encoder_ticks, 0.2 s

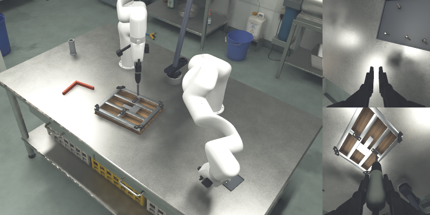R joints 42 -13 8 125 2 67 92, 317 -10 1023, 2 0 -100, -66 -75 -1, 31. L joints 1 70 -68 68 63 108 122, 546 587 823, -24 -44 -87, -9 90 -43, 11. Camera 1370 960 1989, -60 -46 -66, -63 78 3
2528,1899,2144,3469,2068,2815,3091,31,2059,2843,1279,2827,2764,3278,3433,11

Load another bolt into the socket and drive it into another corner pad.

2528,1899,2144,3468,2068,2816,3091,0,2066,2856,1241,2858,2759,3269,3582,11
